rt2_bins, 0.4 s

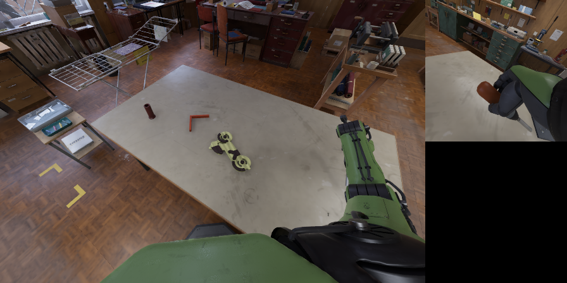R 439 -706 876, 17 -22 -96, -36 -92 14, 27, tips 15 25 124, 24 67 125, 6 68 125, -10 43 56. Base. Head -5 54. Camera 124 -7 1458, 59 -5 -81, -9 -100 0

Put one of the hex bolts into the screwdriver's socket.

0 106 159 92 162 163 110 222 128 128 128 128 128 128 128 128 128 128 128 128 128 128 128 128 128
